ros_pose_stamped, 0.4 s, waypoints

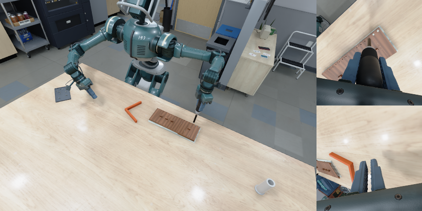R 492 -47 852, -8 58 -81, -6 -81 -58, 8. L 284 567 945, 0 0 -100, 77 64 0, 32. Base. Camera 1007 639 1612, -64 -29 -71, -49 87 9
right_pose: {position: {x: 0.4925, y: -0.0472, z: 0.8524}, orientation: {x: -0.951, y: 0.018, z: 0.047, w: 0.305}}
right_gripper: {position: 0.0077}
left_pose: {position: {x: 0.2842, y: 0.5674, z: 0.9447}, orientation: {x: -0.425, y: -0.905, z: -0.002, w: 0.001}}
left_gripper: {position: 0.0325}
base: {forward: 0.0000, left: 0.0000, turn_left: 0.000}

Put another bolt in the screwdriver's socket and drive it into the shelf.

right_pose: {position: {x: 0.5200, y: -0.1249, z: 0.8481}, orientation: {x: -0.938, y: 0.252, z: 0.090, w: 0.222}}
right_gripper: {position: 0.0088}
left_pose: {position: {x: 0.2845, y: 0.5677, z: 0.9382}, orientation: {x: -0.424, y: -0.906, z: -0.003, w: 0.002}}
left_gripper: {position: 0.0002}
base: {forward: 0.0001, left: -0.0001, turn_left: 0.000}
